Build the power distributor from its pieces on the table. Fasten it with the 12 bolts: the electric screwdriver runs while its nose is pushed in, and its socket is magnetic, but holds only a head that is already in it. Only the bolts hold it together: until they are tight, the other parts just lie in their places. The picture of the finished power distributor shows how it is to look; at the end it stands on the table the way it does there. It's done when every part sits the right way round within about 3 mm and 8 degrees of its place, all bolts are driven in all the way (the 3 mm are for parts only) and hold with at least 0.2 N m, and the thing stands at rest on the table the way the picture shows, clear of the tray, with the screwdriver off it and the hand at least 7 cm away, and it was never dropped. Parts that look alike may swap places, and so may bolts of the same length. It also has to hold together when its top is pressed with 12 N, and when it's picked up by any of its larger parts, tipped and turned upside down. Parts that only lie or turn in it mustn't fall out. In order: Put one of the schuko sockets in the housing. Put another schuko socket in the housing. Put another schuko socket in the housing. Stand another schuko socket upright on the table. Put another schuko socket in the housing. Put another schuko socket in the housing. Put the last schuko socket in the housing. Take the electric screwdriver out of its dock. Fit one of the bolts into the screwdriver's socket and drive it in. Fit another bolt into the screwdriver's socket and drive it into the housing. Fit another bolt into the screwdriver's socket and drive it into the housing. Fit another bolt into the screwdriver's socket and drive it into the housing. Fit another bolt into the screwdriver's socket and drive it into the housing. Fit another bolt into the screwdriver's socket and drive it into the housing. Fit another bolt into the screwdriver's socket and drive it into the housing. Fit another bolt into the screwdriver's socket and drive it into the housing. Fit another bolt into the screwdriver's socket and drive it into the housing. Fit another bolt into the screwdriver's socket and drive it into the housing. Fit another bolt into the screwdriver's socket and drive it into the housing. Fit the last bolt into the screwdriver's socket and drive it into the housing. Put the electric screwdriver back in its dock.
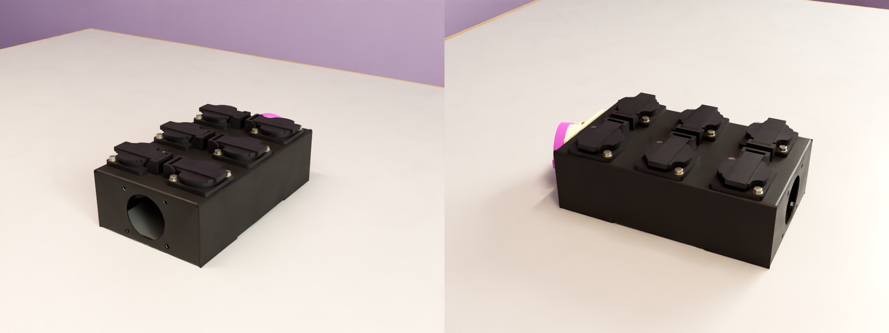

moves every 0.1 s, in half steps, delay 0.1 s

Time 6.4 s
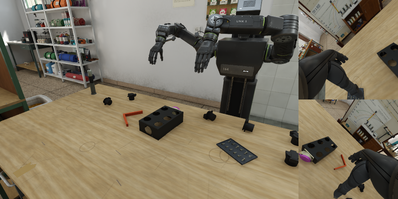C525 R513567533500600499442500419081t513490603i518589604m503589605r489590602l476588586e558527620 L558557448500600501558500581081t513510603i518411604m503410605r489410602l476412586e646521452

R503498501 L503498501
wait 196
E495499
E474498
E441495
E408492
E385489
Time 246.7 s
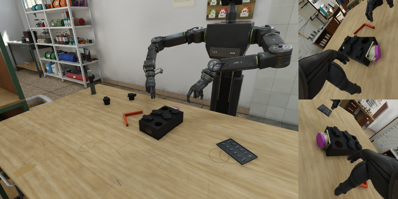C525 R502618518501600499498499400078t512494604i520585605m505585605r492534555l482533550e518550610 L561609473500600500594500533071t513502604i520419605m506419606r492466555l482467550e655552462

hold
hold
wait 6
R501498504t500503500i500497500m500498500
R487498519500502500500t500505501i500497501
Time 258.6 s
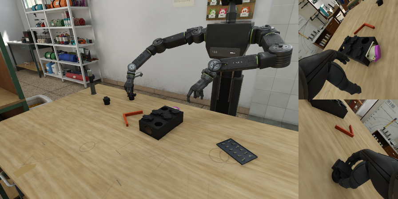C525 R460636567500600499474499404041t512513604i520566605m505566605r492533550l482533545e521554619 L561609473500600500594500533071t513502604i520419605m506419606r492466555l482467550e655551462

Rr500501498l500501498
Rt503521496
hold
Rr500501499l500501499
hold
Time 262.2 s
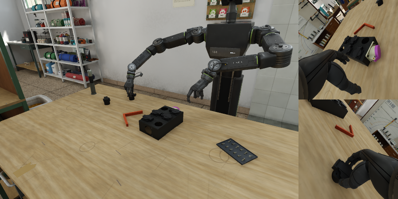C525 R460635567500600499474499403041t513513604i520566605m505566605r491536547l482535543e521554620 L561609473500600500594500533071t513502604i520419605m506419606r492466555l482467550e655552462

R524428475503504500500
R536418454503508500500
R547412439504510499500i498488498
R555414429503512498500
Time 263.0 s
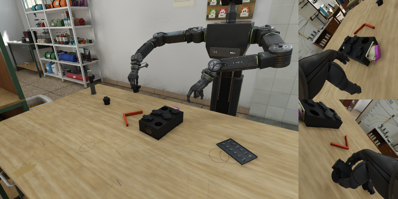C525 R475612547501600504463504407040t513513604i519566605m505565605r491536547l482535543e522543625 L561609474500600500594500533071t513502604i520419605m506419606r492466555l482467550e655551462

R576488396506518498500e480510445
R575494392505518496500
R573496393503518498500
R577496395503518498500
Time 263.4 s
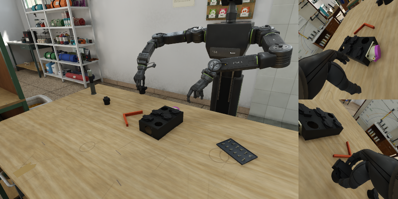C525 R486611531503600507455508411040t513513604i519566605m505565605r491536547l482535543e518545616 L561609473500600500594500533071t513502604i520419605m506419606r492466555l482467550e655552462

R579498394506518498500
R582500392506518498500
R581500390506518498500
R581500390505518496500
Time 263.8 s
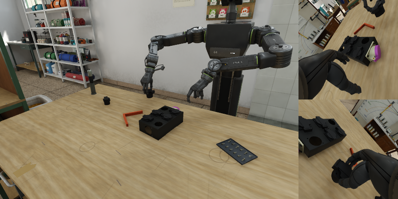C525 R501611511506599510445512418040t513513604i519566605m505565605r491536547l482535543e516549600 L561609473500600500594500533071t513502604i520419605m506419606r492466555l482467550e655552462

R579498391505518496500e510516380
R579500397503516498500
R571502407504514499500m501490497
R556512428504512499500
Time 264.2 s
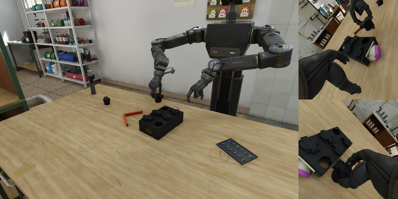C525 R513611493509599513437515424040t513513604i519566605m505565605r491536547l482535543e519552581 L561609473500600500594500533071t513502604i520419605m506419606r492466555l482467550e655551462

R536524454502508499500
R518530480
hold
R503508500
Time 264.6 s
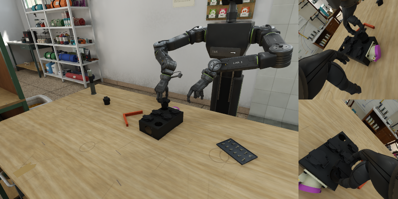C525 R518615487510599513434516426040t513513604i519566605m505565605r491536547l482535543e521555574 L561609473500600500594500533071t513502604i520419605m506419606r492466555l482467550e655551462

hold
hold
hold
hold
Rt501521495
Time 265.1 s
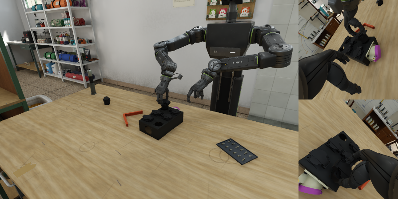C525 R518616487510599513434516426040t513513604i519566605m505565605r491536547l482535543e521555573 L561609473500600500594500533071t513502604i520419605m506419606r492466555l482467550e655551462

hold
Rm500490498
hold
Rt502521496
hold
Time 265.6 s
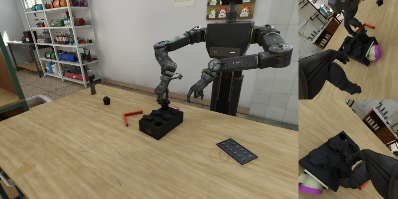C525 R518616487510599513434516426040t512513604i519566605m505565605r491536547l482535543e521555574 L561609473500600500594500533071t513502604i520419605m506419606r492466555l482467550e655551462

hold
hold
Rm500490497
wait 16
Rt503521496
hold
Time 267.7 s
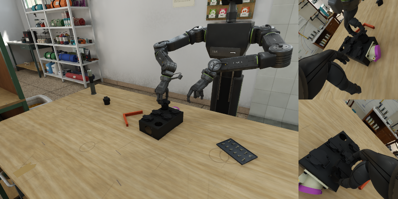C525 R518616487510599513434516426040t513513604i519566605m505565605r491536547l482535543e521555574 L561609473500600500594500533071t513502604i520419605m506419606r492466555l482467550e655551462

hold
hold
Rt501521496
hold
hold
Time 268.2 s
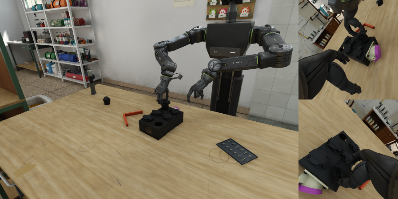C525 R518616487510599513434516426040t513513605i519566605m505565605r491536547l482535543e521555574 L561609473500600500594500533071t513502604i520419605m506419606r492466555l482467550e655551462

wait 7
Ri499488499
hold
hold
Rt501521495
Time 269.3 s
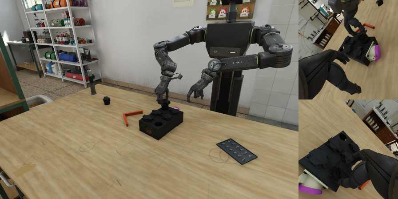C525 R518616487510599513434516426040t513513605i519566606m505565605r491536547l482535543e521555574 L561609473500600500594500533071t513502604i520419605m506419606r492466555l482467550e655551462

hold
hold
Rm500489497
Ri499488498
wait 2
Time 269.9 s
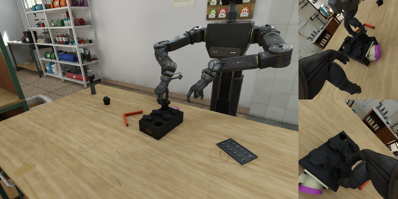C525 R518616487510599513434516426040t513513604i520566606m505565605r491536547l482535543e521555574 L561609473500600500594500533071t513502604i520419605m506419606r492466555l482467550e655551462

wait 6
R503500500504500505500
R503502500505498511500
R503504500505498511500
R503506500
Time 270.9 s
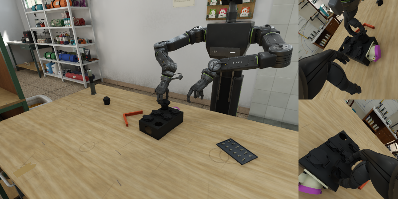C525 R518616487506599515434515426040t513513604i520566606m505565605r491536547l482535543e522555572 L561609473500600500594500533071t513502604i520419605m506419606r492466555l482467550e655551462

R501508502502500503500
R501508502
R500504500
R499502498
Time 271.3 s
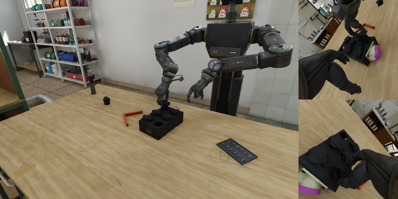C525 R517618487504599516434515426040t513513604i520566606m505565605r491536547l482535543e522556572 L561609473500600500594500533071t513502604i520419605m506419606r492466555l482467550e655551462

R498500497
R498498494t502521496
R499498496498500501500
R502498499495500504500
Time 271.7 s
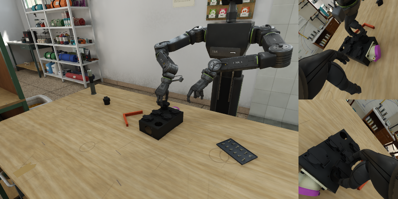C525 R517618487504599516434515426040t513513604i520566606m505565605r491536547l482535543e522556571 L561609473500600500594500533071t513502604i520419605m506419606r492466555l482467550e655551462

R502500503494500505500i499489498
R504500505492500506500m500491497
R504502505493500507500
R504504505491500509500e496500505
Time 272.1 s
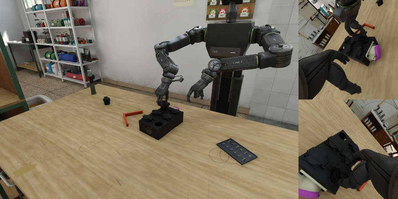C525 R517618487502599513434511426040t513512604i520565605m505564605r491536547l482535543e522556572 L561609473500600500594500533071t513502604i520419605m506419606r492466555l482467550e655551462

R504504505491500509500
R504502505490500507500
R505504504492500506500
R505504504492500506500
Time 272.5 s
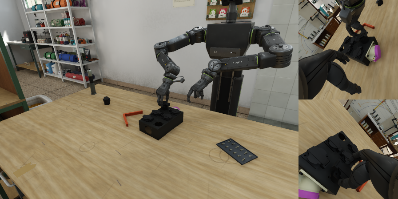C525 R517619487497600508433504425040t513512605i520565605m506563605r491536547l482535543e521556574 L561609473500600500594500533071t513502604i520419605m506419606r492466555l482467550e655552462

R505506504493500507500
R504504505491500509500
R505506506491500509500
R505508506491500509500
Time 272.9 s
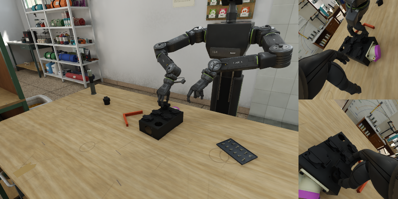C525 R518620488493600504434499425040t513512605i520565605m506563605r491536547l482535543e521558576 L561609473500600500594500533071t513502604i520419605m506419606r492466555l482467550e655552462

R506510505m500492498
R505512504
R504512502498500501500
R504512502
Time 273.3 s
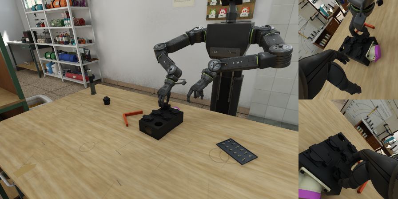C525 R518622488490600501434494425040t513512605i520565605m506564605r491536547l482535543e521559577 L561609473500600500594500533071t513502604i520419605m506419606r492466555l482467550e655552462

R504514502
R502514503
R502512503
R502510503
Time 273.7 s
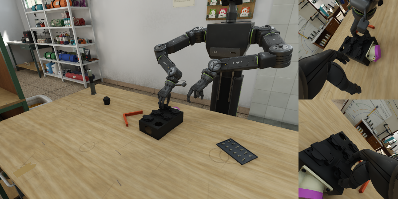C525 R518625488490600501434494425040t513512605i520565605m506564605r491536547l482535543e522561577 L561609473500600500594500533071t513502604i520419605m506419606r492466555l482467550e655552462

R504508502
R501506502
hold
hold
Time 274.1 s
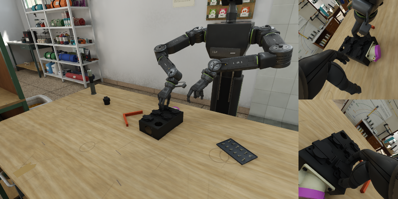C525 R518626488490600500434494425040t514513605i520566605m506564605r491536547l482535543e522561577 L561609473500600500594500533071t513502604i520419605m506419606r492466555l482467550e655552462

hold
hold
hold
hold
Rt500521495
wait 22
Rt500521496
hold
hold
hold
hold
hold
hold
hold
hold
hold
hold
hold
hold
hold
hold
hold
hold
hold
hold
Rt499521496
hold
hold
hold
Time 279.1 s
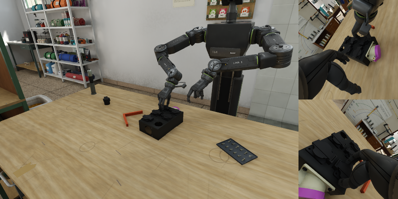C525 R518626488490600500434494425040t513513604i520566605m506564605r491536547l482535543e522561577 L561609473500600500594500533071t513502604i520419605m506419606r492466555l482467550e655552462

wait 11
Rt500521495
hold
hold
hold
Rt500521496
hold
hold
hold
Rt500513498i499493499m500495499
Rt500502500i500499500m500499500
Rt500499500i500501500m500501500
Rt500499500i500501500m500502500
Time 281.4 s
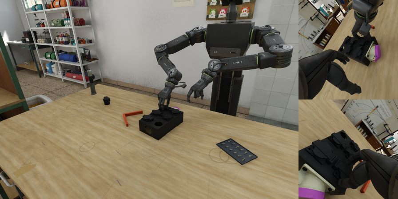C525 R518626488490600501434494425042t514511605i520567605m506565605r491536547l482535543e522561577 L561609473500600500594500533071t513502604i520419605m506419606r492466555l482467550e655552462

Rt500498500i500502500m500502500
Rt500498500i500502500m500502500
Rt499493500i500507500m500507500r500500501l500499502
Rm500507500r501497503
Rt499496500i500504500r500499505l500498505
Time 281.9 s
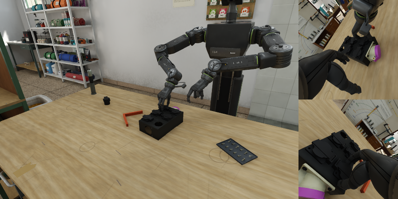C525 R518626489490600501434494425055t513505605i520574606m506572605r491535548l482534544e522561577 L561609473500600500594500533071t513502604i520419605m506419606r492466555l482467550e655552462

Rr500499503l500500503
Rr500500502l500500502
Rr500500502l501500501
Rl500500501
Rr500500502l500500501
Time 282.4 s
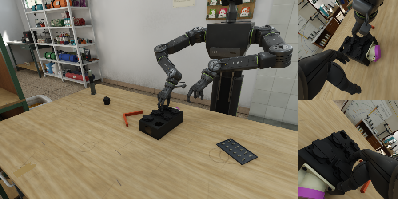C525 R518626489490600501434494425058t512504605i520574606m506574605r492534553l482533548e522561577 L561609473500600500594500533071t513502604i520419605m506419606r492466555l482467550e655552462

R503490500r500500502l500500501
R504474502l500500501
R502452503499498498500l501499502
R504436505499494496500r500500501
R502426503500488490500e484460516
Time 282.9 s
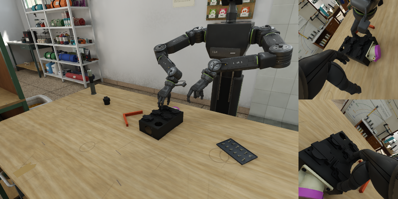C525 R518622489491600500434494425058t512504605i520574606m506574605r492534555l482533549e521559578 L561609473500600500594500533071t513502604i520419605m506419606r492466555l482467550e655552462

R498428504499484486500
R497438502499484486500
R497460502
R501480502499494496500
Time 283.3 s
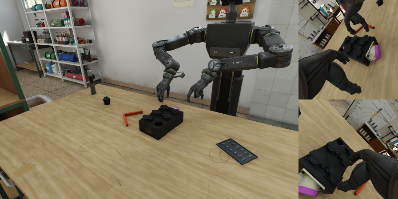C525 R518610489499600500441499420058t512504605i520574606m506574605r492534556l482532550e518553582 L561609473500600500594500533071t513502604i520419605m506419606r492466555l482467550e655551462

hold
hold
hold
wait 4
B501497500
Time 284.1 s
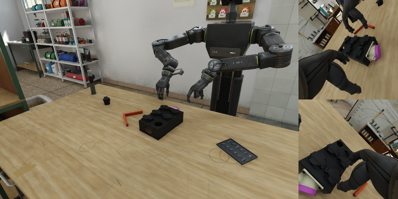C525 R518609489499600499441499419058t512504605i520574606m506574605r492534556l482532550e518552582 L561609473500600500594500533071t513502604i520419605m506419606r492466555l482467550e655551462

B504488500
B508474500
B512461500
B516451500
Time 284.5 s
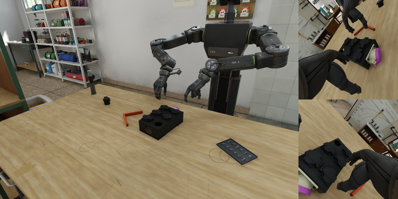C525 R510609492499600500442499419058t512504605i520574606m506574605r492534556l482532550e509552585 L552609476499600501594501533071t513502604i520419605m506419606r492466555l482467550e645551465

B518445499
B519442499
B518443500
R506496501500500500500 B517447500
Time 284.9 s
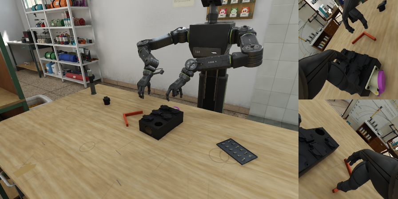C525 R482610501499600499441499419058t512504605i520574606m506574605r492534556l482532550e485552593 L524609485500600500594500533071t513502604i520419605m506419606r492466555l482467550e622551473

B514455500
B511466500
B507479500
hold
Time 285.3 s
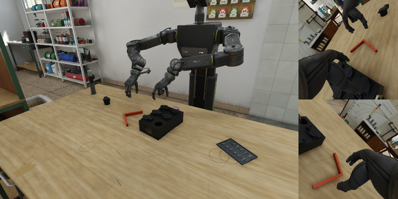C525 R468610505500600499441499419058t512504605i520574606m506574605r492534556l482532550e470552598 L511609490500600500594500533071t513502604i520419605m506419606r492466555l482467550e607551478

hold
hold
hold
hold
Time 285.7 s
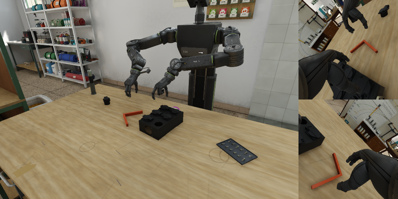C525 R470609505499600499441499419058t512504605i520574606m506574605r492534556l482532550e470552598 L513609489500600500594500533071t513502604i520419605m506419606r492466555l482467550e607551478

hold
hold
hold
hold
